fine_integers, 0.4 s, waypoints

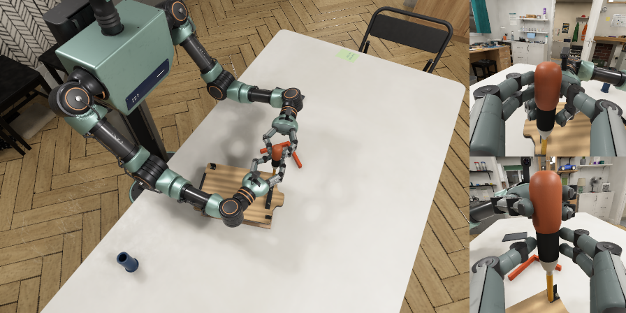R 618 8 206, 13 99 -2, 99 -13 0, 28, tips 0 -23 145, 12 22 147, -12 22 146. L 619 19 253, 22 -98 0, -98 -22 2, 27, tips 0 22 145, 12 -22 146, -12 -22 146. Base. Camera 829 -524 1088, -32 46 -83, 86 51 -5
61844,839,20617,-13234,-11564,-12914,2823,0,-2307,14487,1151,2239,14683,-1152,2215,14623,61904,1892,25303,13746,-10829,13568,2728,0,2225,14506,1152,-2210,14626,-1151,-2216,14568,0,0,0

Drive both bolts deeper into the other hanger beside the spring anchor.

61915,926,20818,-13227,-11570,-12905,4376,0,-3009,14492,1151,3038,14633,-1152,2965,14625,61850,1904,25607,13680,-10882,13615,1248,0,-1071,12809,1151,406,13561,-1152,332,13520,1,-9,4
